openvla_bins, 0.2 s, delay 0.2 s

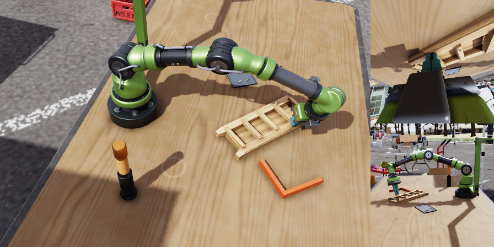R 357 -9 1151, -14 25 96, -98 8 -16, 6. Camera 888, 1 -67 -74

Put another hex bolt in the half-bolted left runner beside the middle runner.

127 128 129 128 128 128 14
